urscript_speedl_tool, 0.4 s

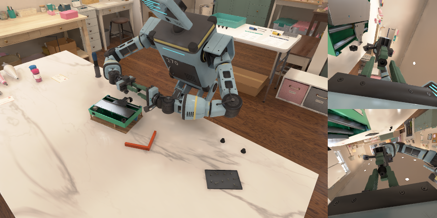R -142 647 1036, 75 0 -66, 66 0 75, 24. L -131 648 1025, -75 0 66, 0 -100 0, 42. Base. Camera 827, 0 60 80, 100 -1 0

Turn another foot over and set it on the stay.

speedl(in_tool([0.000, 0.000, 0.000, 0.00, 0.00, 0.00]), a=5) # right
rq_move(255) # right
speedl(in_tool([0.000, 0.000, 0.000, 0.00, 0.00, 0.00]), a=5) # left
rq_move(255) # left
set_base([0.000, 0.000, 0.000])
